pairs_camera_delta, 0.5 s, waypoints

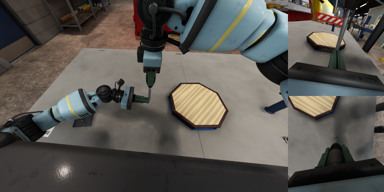R 26 -66 364, 0 59 81, -9 81 -58, 36. L 15 22 487, 99 15 7, -8 80 -59, 1. Base. Head 5 54. Camera 520, 0 -59 -81

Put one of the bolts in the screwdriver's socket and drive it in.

R: position x=+0 y=+0 z=-1 rotation rx=-0.2 ry=-0.1 rz=+0.1 grip=-36 | L: position x=-1 y=+0 z=+0 grip=+15 | base forward=+0 left=+0 turn_left=+0.0
